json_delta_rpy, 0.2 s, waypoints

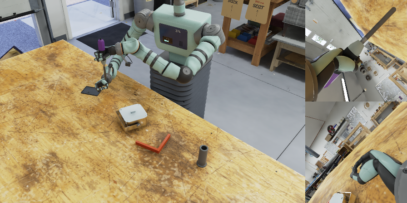R 525 -197 127, 50 86 3, 86 -50 -10, 0, tips 15 33 90, 16 43 91, 5 37 59. L 591 -163 367, 98 -18 -9, 18 98 6, 0, tips 30 -54 86, 16 -30 60, 4 -29 59. Base. Camera 1424 748 1026, -65 -45 -61, -56 83 0

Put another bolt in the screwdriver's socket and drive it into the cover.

{"right": {"position": {"x": 5.2, "y": 17.2, "z": 7.6}, "rotation": {"roll": 3.5, "pitch": -4.2, "yaw": 2.6}, "thumb": {"thumb_x": 0.1, "thumb_y": 1.1, "thumb_z": -0.7}, "index": {"index_x": -0.2, "index_y": -1.0, "index_z": 0.2}, "middle": {"middle_x": -0.1, "middle_y": 0.0, "middle_z": 0.5}}, "left": {"position": {"x": -0.3, "y": 0.0, "z": 0.5}, "rotation": {"roll": 0.0, "pitch": 0.3, "yaw": 0.0}, "thumb": {"thumb_x": -2.2, "thumb_y": -9.7, "thumb_z": -6.6}, "index": {"index_x": 2.0, "index_y": -9.2, "index_z": -16.8}, "middle": {"middle_x": -0.4, "middle_y": -9.0, "middle_z": -12.0}}, "base": {"forward": 0.0, "left": 0.2, "turn_left": 0.0}}
